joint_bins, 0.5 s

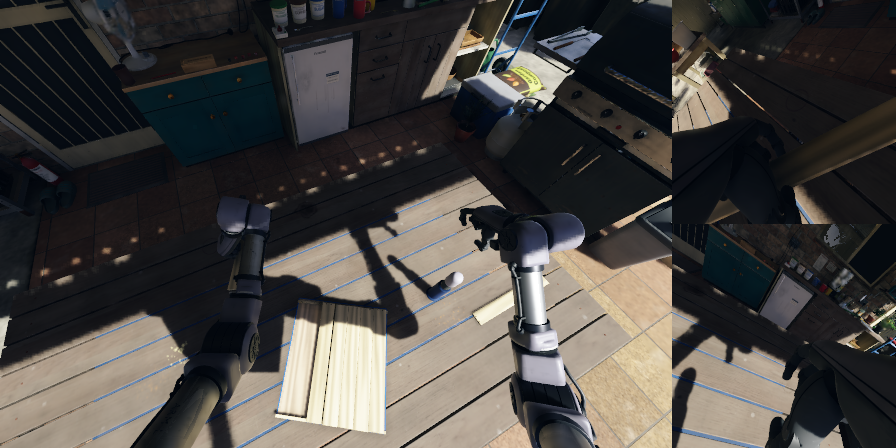R joints 17 28 107 33 -85 -1, 544 -385 986, 0 1 -100, 98 19 0, 30, tips 16 15 108, 24 77 110, 5 43 74, -11 40 66, -27 38 60. L joints 33 -2 63 -20 -102 97, 559 304 854, 0 -31 -95, 17 -94 31, 20, tips 16 -23 108, 23 -71 109, 5 -45 63, -12 -43 56, -28 -41 51. Torso joints 578. Base. Head 0 60. Camera 226 0 1595, 50 0 -87, 0 -100 0

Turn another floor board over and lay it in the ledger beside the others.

129 127 128 127 128 128 80 128 128 128 128 128 128 128 128 128 128 128 128 128 128 128 129 128 127 128 128 128 11 128 128 128 128 128 128 128 128 128 128 128 128 128 128 128 128 13 76 118 128 128
